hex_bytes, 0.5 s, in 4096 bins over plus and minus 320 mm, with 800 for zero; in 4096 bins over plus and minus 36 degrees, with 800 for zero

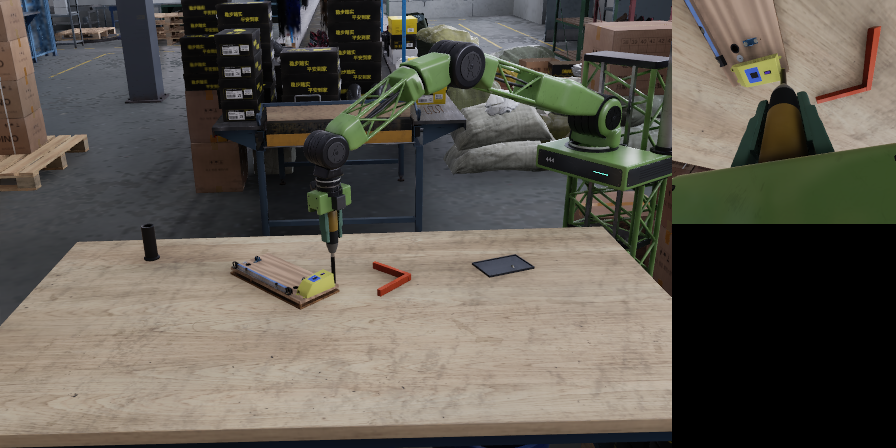R -33 689 1645, 3 100 -1, 73 -1 69, 34. Base. Camera 845, -1 37 93, 100 3 0

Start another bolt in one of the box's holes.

80A7F0800800800800C54800800800
